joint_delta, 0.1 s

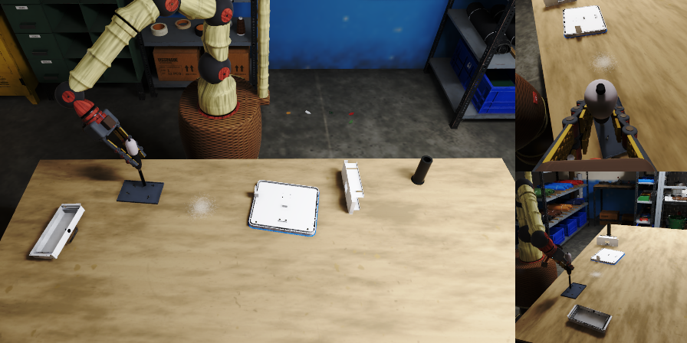R joints 49 -9 61 70 34 80 -133, 446 -243 915, 22 59 -78, 94 -33 1, 29. Torso joints 66. Base. Camera 1373 171 1893, -66 0 -75, 0 100 0

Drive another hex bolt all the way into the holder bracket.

R500500499499500500500471
